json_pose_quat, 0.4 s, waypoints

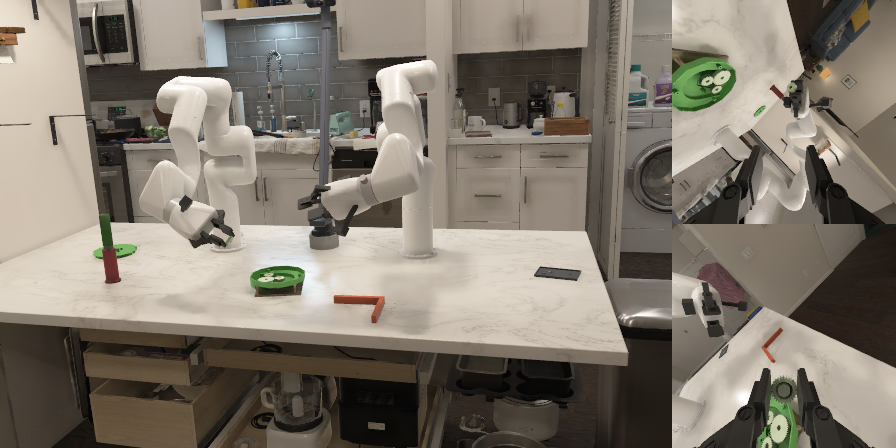R 560 -101 187, 30 91 -28, 70 -41 -59, 27. L 519 134 251, -1 -96 -29, 67 -23 70, 45. Camera 2055 645 603, -93 -27 -24, -27 96 -5
{"right": {"position": [0.560, -0.101, 0.187], "rotation": [0.490, -0.765, -0.237, -0.345], "gripper": 0.027}, "left": {"position": [0.519, 0.134, 0.251], "rotation": [0.552, 0.752, 0.287, -0.219], "gripper": 0.045}}

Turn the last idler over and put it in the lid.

{"right": {"position": [0.541, -0.070, 0.230], "rotation": [0.651, -0.679, -0.089, -0.329], "gripper": 0.018}, "left": {"position": [0.534, 0.082, 0.257], "rotation": [0.625, 0.641, 0.317, -0.312], "gripper": 0.040}}
